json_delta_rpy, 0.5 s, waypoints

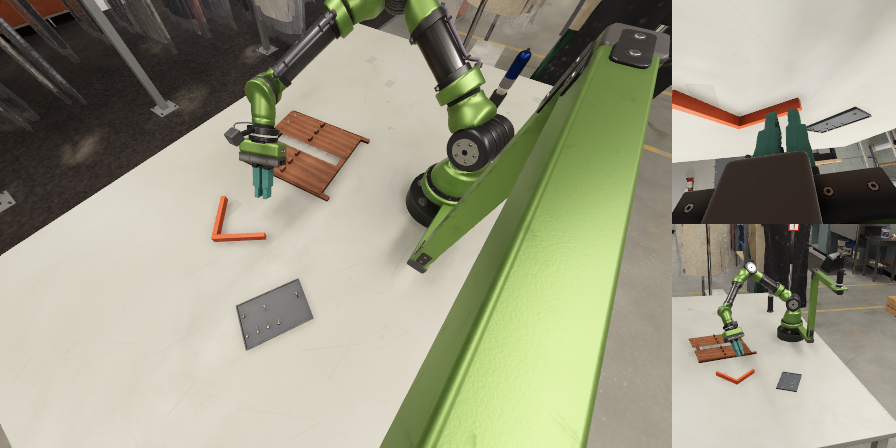R 364 286 74, -24 56 -79, -92 -38 1, 10. Camera 19 448 528, 28 -38 -88, -80 -59 0

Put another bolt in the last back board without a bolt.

{"arm": {"position": {"x": -140.7, "y": 148.0, "z": -13.9}, "rotation": {"roll": -25.0, "pitch": -10.0, "yaw": 24.5}}}
